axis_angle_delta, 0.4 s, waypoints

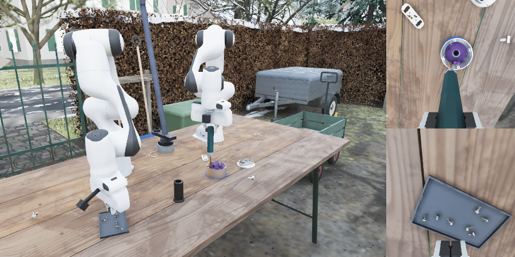R 426 -580 827, 3 6 -100, -100 -4 -3, 2. L 406 -49 997, 0 0 -100, 97 23 0, 28. Camera 1232 -954 1387, -69 66 -30, 69 72 0

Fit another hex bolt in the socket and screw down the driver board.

right position: 0.3 7.3 6.3; rotation: 0.92 -0.26 -0.29 12.6; gripper: 0.0
left position: 0.0 0.0 -0.1; rotation: -0.63 -0.72 0.31 0.1; gripper: 0.0
